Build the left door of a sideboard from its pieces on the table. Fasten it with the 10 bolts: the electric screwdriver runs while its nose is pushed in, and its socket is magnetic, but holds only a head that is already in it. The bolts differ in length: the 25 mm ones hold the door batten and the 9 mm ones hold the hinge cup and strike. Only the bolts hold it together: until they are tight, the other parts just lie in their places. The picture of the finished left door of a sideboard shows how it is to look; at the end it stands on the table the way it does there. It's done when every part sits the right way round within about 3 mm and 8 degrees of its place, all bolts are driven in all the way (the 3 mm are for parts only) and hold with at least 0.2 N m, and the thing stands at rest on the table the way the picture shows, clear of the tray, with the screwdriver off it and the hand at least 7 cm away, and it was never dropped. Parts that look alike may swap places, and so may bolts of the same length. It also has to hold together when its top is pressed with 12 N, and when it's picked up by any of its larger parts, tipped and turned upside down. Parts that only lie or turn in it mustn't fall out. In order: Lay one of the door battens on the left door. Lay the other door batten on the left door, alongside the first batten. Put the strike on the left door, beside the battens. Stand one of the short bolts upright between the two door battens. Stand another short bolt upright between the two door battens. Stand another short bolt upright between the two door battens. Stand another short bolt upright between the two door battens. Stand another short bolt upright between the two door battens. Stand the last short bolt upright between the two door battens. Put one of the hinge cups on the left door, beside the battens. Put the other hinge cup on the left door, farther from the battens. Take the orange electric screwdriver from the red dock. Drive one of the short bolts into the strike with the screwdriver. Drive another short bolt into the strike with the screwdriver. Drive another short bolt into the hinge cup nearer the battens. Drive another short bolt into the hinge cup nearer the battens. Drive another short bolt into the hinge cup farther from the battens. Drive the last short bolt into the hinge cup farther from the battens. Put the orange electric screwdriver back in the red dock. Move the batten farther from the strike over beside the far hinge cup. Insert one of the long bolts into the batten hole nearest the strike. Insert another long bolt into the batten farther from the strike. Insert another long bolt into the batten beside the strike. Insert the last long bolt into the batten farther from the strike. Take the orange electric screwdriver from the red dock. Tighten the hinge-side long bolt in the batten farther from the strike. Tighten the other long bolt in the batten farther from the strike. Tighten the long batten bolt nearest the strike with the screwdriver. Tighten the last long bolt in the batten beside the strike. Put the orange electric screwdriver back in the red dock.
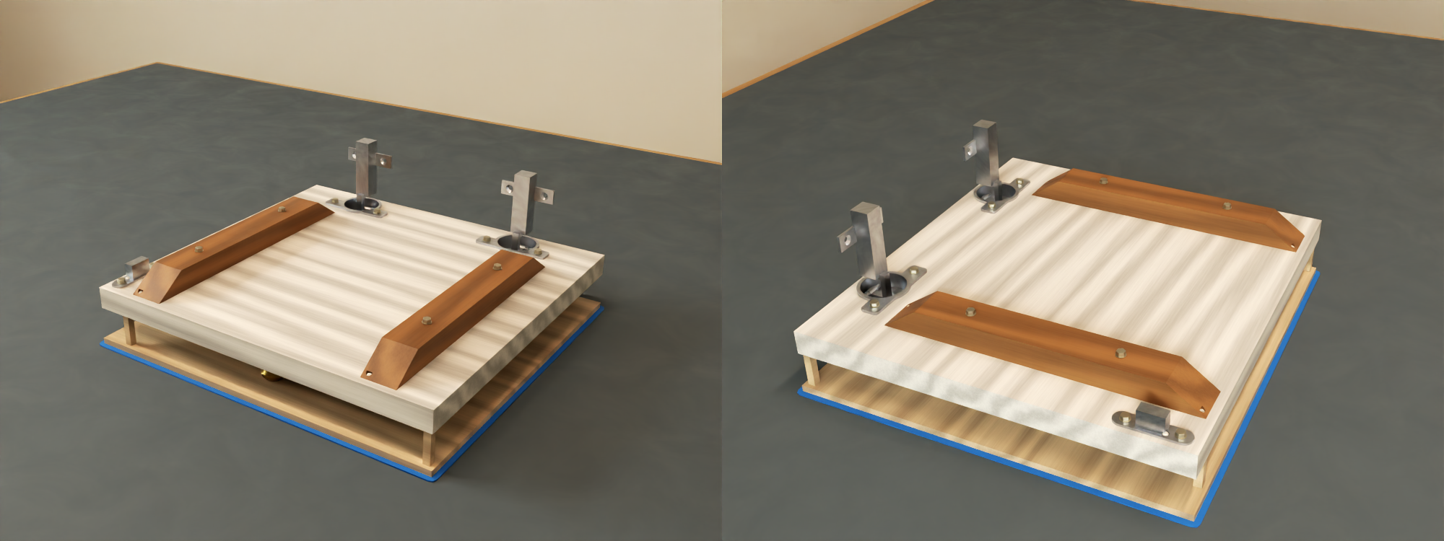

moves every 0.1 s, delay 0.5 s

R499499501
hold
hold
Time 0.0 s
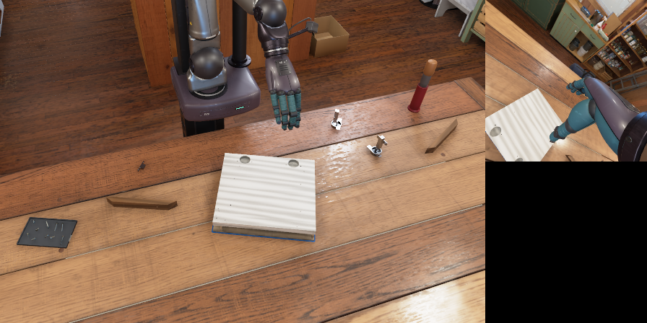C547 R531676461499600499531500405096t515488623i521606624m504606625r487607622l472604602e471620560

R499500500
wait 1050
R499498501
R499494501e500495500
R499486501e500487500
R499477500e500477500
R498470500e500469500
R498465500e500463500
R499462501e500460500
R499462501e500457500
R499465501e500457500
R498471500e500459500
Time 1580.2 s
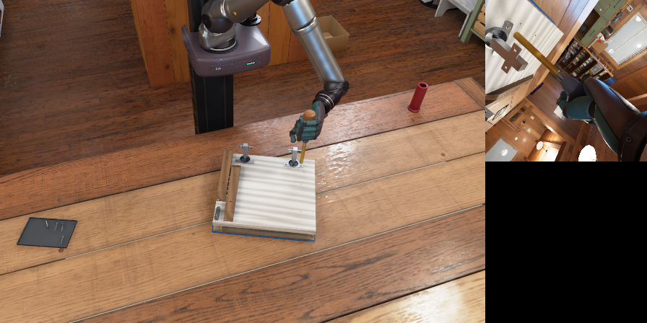C547 R537717482405505468532521408000t535563603i520537569m505535570r491528569l479527569e530632537

R551476514500488496500
R556478519500485495500l499513478
R558482522500482494500
R558486524500481494500
R558488526500480495500
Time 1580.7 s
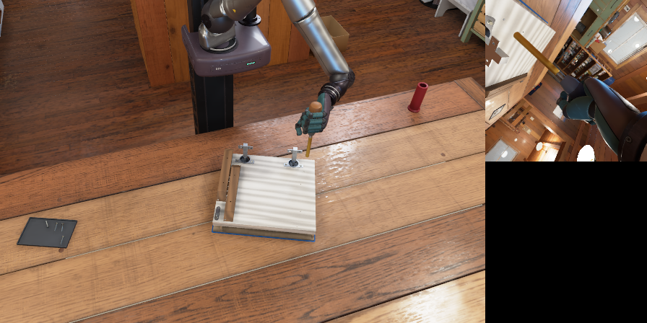C547 R544708482406506465535520409000t535563603i520537569m505535570r491528569l479527569e529627541

R558487528500480495500e508498513
R557488530501479495500r499514481
R556490530501479496500
R555492530500479496500
R556493529500479496500i500507488
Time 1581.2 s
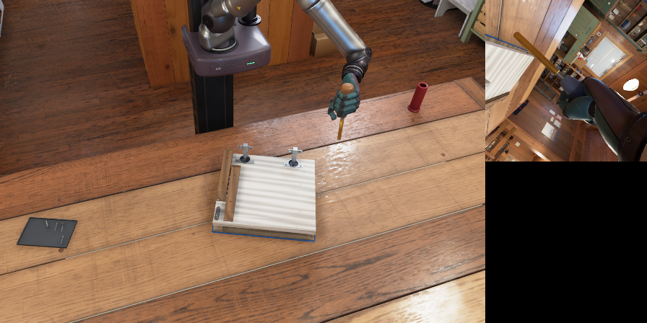C547 R573701492421513441561517422000t535563603i520537569m505535570r491528569l479527569e533625549

R555492530500479497500
R554491531500479497500l498513479
R554491533500479498500r498514481
R554492534500478498500
R554493534499478498500
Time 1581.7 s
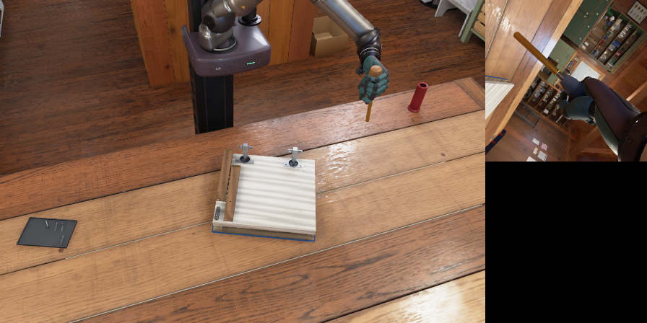C547 R599697504443516419582513445000t535563603i520537569m505535570r492528569l479527569e537625555

R553493533499478499500
R552494534499478499500
R551495534499477500500i501507487
R551496535498477500500r498515483
R551497535498477500500
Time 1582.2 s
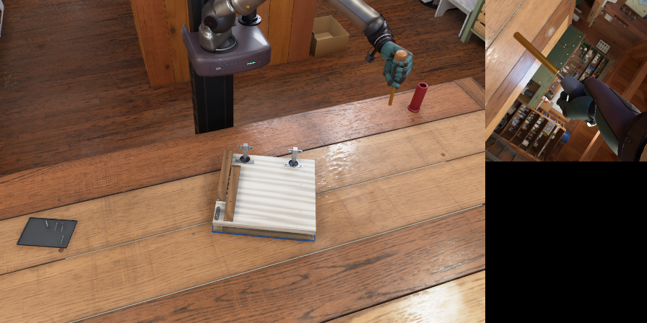C547 R624694519472516405596511473000t535563603i519537569m505535570r491528569l479527569e542626560

R551495535497477500500e512513504
R551494536497477501500
R550496536497477502500
R549498536496477502500
R546501537496476502500r498515484
